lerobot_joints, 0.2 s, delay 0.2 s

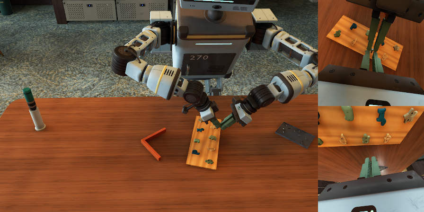R joints 125 32 -107 106 -77 43 -24, 484 -12 90, 0 56 -83, -100 0 0, 6. L joints 115 37 -99 106 -79 42 -29, 484 16 81, 0 -66 -76, -100 0 0, 10. Torso joints 356. Base. Camera 1353 -278 893, -78 1 -63, 2 100 0
{"right_j1.pos": 125.1, "right_j2.pos": 31.9, "right_j3.pos": -106.7, "right_j4.pos": 105.8, "right_j5.pos": -77.1, "right_j6.pos": 43.3, "right_j7.pos": -23.6, "right_grip.pos": 6, "left_j1.pos": 115.4, "left_j2.pos": 36.8, "left_j3.pos": -98.8, "left_j4.pos": 106.4, "left_j5.pos": -78.7, "left_j6.pos": 42.0, "left_j7.pos": -29.0, "left_grip.pos": 9, "t1.pos": 356.4, "forward.pos": 0.0, "left.pos": 0.0, "turn_left.pos": 0.0}

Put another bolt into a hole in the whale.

{"right_j1.pos": 126.8, "right_j2.pos": 33.1, "right_j3.pos": -106.1, "right_j4.pos": 105.6, "right_j5.pos": -75.1, "right_j6.pos": 46.8, "right_j7.pos": -24.2, "right_grip.pos": 0, "left_j1.pos": 114.9, "left_j2.pos": 40.1, "left_j3.pos": -98.3, "left_j4.pos": 107.5, "left_j5.pos": -77.2, "left_j6.pos": 43.0, "left_j7.pos": -30.6, "left_grip.pos": 9, "t1.pos": 356.4, "forward.pos": 0.0, "left.pos": 0.0, "turn_left.pos": 0.0}
